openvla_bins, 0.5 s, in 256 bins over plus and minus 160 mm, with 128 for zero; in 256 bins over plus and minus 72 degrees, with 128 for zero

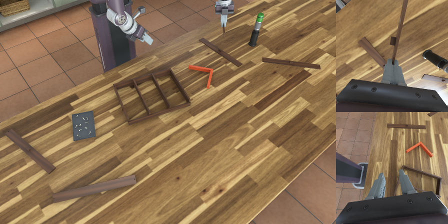R -102 -339 1311, 46 21 86, 76 41 -50, 38. L 311 -493 1564, 10 66 74, 99 -1 -12, 4. Base. Camera 1022, 1 -63 -77

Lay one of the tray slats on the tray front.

155 124 148 146 139 141 104 63 167 88 127 96 128 0 128 128 128
